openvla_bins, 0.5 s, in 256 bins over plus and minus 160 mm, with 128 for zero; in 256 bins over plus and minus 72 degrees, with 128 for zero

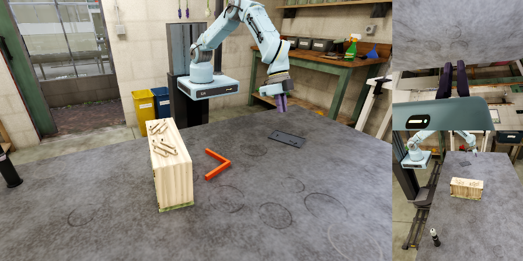R 303 -77 725, 18 98 11, 88 -21 42, 10. Base. Camera 521, -2 -88 -48

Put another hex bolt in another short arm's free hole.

132 133 141 136 141 138 35 128 128 128
